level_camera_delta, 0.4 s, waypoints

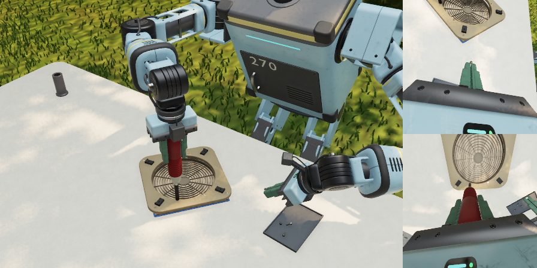R -82 647 765, -1 100 1, 91 0 41, 36. L 164 773 756, -60 69 40, 55 -1 84, 2. Base. Camera 837, -1 61 80, 100 2 0

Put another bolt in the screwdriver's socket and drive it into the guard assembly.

R500503500500500500490 L456492514533529539499 B500500500
